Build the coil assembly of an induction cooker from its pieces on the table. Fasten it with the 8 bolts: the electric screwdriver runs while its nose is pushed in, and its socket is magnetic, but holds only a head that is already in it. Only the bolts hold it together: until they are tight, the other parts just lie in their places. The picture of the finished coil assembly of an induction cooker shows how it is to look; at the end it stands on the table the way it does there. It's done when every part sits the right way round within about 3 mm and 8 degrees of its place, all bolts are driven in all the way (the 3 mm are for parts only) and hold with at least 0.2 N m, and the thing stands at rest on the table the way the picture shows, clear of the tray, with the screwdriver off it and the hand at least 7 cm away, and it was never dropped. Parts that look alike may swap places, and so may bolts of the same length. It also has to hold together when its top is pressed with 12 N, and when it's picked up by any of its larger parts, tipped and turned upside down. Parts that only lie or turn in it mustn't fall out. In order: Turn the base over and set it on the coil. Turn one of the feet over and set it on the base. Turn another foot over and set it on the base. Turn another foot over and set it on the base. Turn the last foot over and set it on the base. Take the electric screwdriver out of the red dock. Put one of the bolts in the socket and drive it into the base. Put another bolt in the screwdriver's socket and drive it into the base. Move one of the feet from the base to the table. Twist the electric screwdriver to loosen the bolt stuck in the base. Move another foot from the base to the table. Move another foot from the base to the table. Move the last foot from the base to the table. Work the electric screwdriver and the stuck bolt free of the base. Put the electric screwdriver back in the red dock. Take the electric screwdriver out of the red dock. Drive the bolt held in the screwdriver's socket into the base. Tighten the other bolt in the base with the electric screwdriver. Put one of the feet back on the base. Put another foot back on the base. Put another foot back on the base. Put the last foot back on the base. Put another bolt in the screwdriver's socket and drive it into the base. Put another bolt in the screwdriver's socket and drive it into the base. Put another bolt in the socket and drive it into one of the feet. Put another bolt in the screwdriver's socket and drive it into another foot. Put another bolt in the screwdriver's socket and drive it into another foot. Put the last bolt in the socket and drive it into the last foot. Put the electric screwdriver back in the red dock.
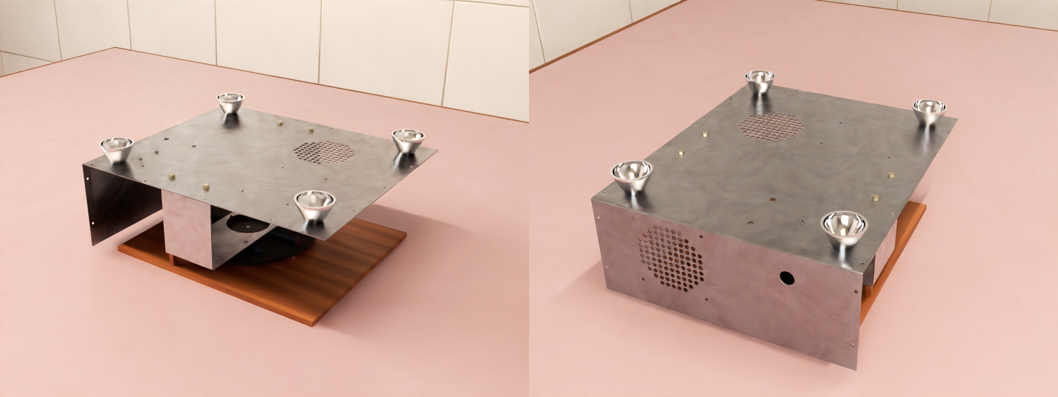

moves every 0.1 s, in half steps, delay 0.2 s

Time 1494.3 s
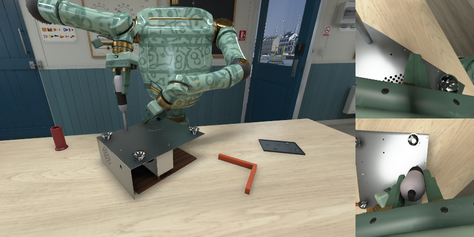C521 R452531390491597476413504550031e387461414 L466564407434569530542500591000e564516426

R500510500507500496500
R500510500
R500510500507500496500
hold
hold
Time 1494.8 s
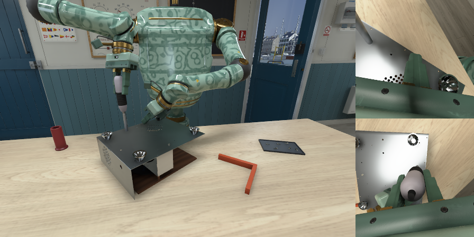C521 R452531390491597477414504550031e388461414 L466564407434569530542501591000e564516426

hold
hold
hold
hold
hold
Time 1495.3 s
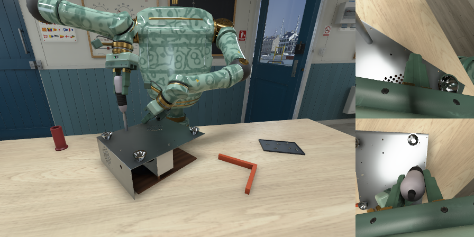C521 R452531390491597477414504550031e388461414 L466564407434569530542501591000e564516426

hold
hold
R501510502506500499500
R503512501
R504512500504498500500
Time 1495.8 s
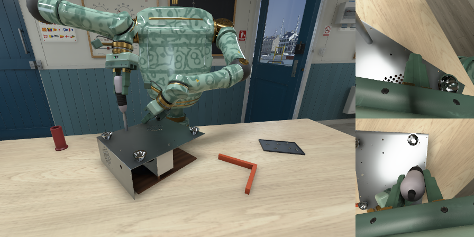C521 R452531390490597477414503550031e388461414 L466564407434570530542501591000e564516426

R504514500504498500500
R504514500504500500500
R502514499504500500500
R502514499504500500500
hold
